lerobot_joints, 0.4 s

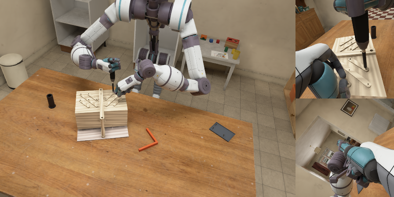R joints 30 45 -22 122 129 -50 21, 466 -46 384, -57 82 7, 82 57 3, 0, tips 84 118 99, 32 46 76, 7 44 71. L joints 47 30 -39 124 49 -81 23, 544 -23 203, -17 -20 -96, -77 64 0, 0, tips 24 -46 133, 27 -71 136, 9 -54 93. Torso joints 516. Base. Camera 1587 381 1150, -74 -17 -65, -29 95 8
{"right_j1.pos": 29.7, "right_j2.pos": 44.8, "right_j3.pos": -22.3, "right_j4.pos": 121.6, "right_j5.pos": 129.1, "right_j6.pos": -49.8, "right_j7.pos": 21.0, "right_grip.pos": 0, "right_thumb_x.pos": 83.9, "right_thumb_y.pos": 117.6, "right_thumb_z.pos": 98.6, "right_index_x.pos": 31.9, "right_index_y.pos": 46.3, "right_index_z.pos": 76.2, "right_middle_x.pos": 6.8, "right_middle_y.pos": 44.3, "right_middle_z.pos": 71.1, "left_j1.pos": 46.9, "left_j2.pos": 29.9, "left_j3.pos": -39.0, "left_j4.pos": 123.8, "left_j5.pos": 49.1, "left_j6.pos": -81.1, "left_j7.pos": 23.5, "left_grip.pos": 0, "left_thumb_x.pos": 24.1, "left_thumb_y.pos": -46.0, "left_thumb_z.pos": 133.1, "left_index_x.pos": 27.2, "left_index_y.pos": -70.5, "left_index_z.pos": 135.8, "left_middle_x.pos": 8.6, "left_middle_y.pos": -54.1, "left_middle_z.pos": 92.9, "t1.pos": 516.0, "forward.pos": 0.0, "left.pos": 0.0, "turn_left.pos": 0.0}

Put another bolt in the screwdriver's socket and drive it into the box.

{"right_j1.pos": 29.8, "right_j2.pos": 44.8, "right_j3.pos": -22.4, "right_j4.pos": 121.5, "right_j5.pos": 128.8, "right_j6.pos": -50.0, "right_j7.pos": 20.9, "right_grip.pos": 0, "right_thumb_x.pos": 83.9, "right_thumb_y.pos": 118.3, "right_thumb_z.pos": 98.8, "right_index_x.pos": 32.5, "right_index_y.pos": 47.8, "right_index_z.pos": 74.2, "right_middle_x.pos": 7.1, "right_middle_y.pos": 47.2, "right_middle_z.pos": 68.6, "left_j1.pos": 46.9, "left_j2.pos": 29.9, "left_j3.pos": -39.0, "left_j4.pos": 123.8, "left_j5.pos": 49.1, "left_j6.pos": -81.1, "left_j7.pos": 23.5, "left_grip.pos": 0, "left_thumb_x.pos": 24.2, "left_thumb_y.pos": -46.6, "left_thumb_z.pos": 133.2, "left_index_x.pos": 27.0, "left_index_y.pos": -69.9, "left_index_z.pos": 135.7, "left_middle_x.pos": 8.6, "left_middle_y.pos": -54.1, "left_middle_z.pos": 92.9, "t1.pos": 516.0, "forward.pos": 0.0, "left.pos": 0.0, "turn_left.pos": 0.0}
